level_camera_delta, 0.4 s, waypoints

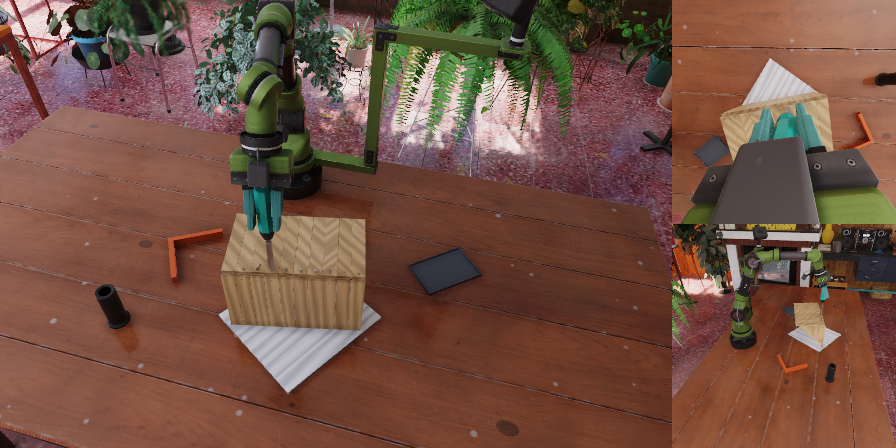R -108 571 591, -1 94 -34, -100 1 5, 32. Camera 887, 2 70 72, 100 -2 0

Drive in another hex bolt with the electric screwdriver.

R501503499500500500468
